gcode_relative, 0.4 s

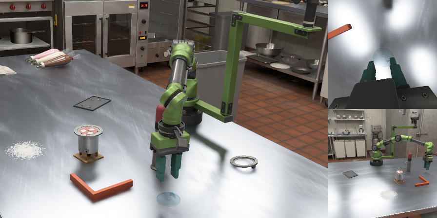R 400 435 74, 1 0 -100, -99 15 -1, 34. Camera 1037 1230 657, -57 -74 -36, -81 59 6

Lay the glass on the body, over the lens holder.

G91 G1 X-5.0 Y9.1 Z-19.7 A0.0 B0.0 C0.5 S26.1
